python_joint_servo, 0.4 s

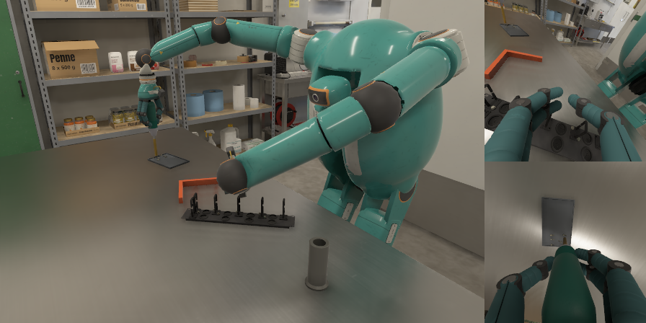R joints 97 80 -114 57 -57 69 143, 497 -581 921, 1 1 -100, 92 40 1, 26, tips 0 -22 145, 12 22 146, -12 20 146. L joints 85 34 -97 60 -17 72 171, 435 -11 862, -52 -71 -47, -85 47 23, 8, tips 0 13 146, 12 -11 147, -12 -12 146. Torso joints 474. Base. Camera 883 732 1259, -48 -80 -36, -85 52 -2
right.servo_j([1.697, 1.404, -1.998, 0.994, -0.991, 1.207, 2.503])
right.gripper.move(0.026)
right.move_thumb(0.000, -0.022, 0.145)
right.move_index(0.012, 0.022, 0.146)
right.move_middle(-0.012, 0.020, 0.146)
left.servo_j([1.482, 0.599, -1.693, 1.042, -0.290, 1.254, 2.985])
left.gripper.move(0.008)
left.move_thumb(0.000, 0.013, 0.146)
left.move_index(0.012, -0.011, 0.147)
left.move_middle(-0.012, -0.012, 0.146)
torso.move(0.474)
base.move(0.000, 0.000, 0.000)

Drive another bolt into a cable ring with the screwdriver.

right.servo_j([1.663, 1.383, -1.990, 0.950, -0.977, 1.196, 2.475])
right.gripper.move(0.011)
right.move_thumb(0.000, 0.005, 0.133)
right.move_index(0.012, -0.002, 0.135)
right.move_middle(-0.012, 0.001, 0.139)
left.servo_j([1.481, 0.599, -1.693, 1.042, -0.290, 1.255, 2.984])
left.move_thumb(0.000, 0.013, 0.145)
left.move_index(0.012, -0.012, 0.146)
left.move_middle(-0.012, -0.013, 0.147)
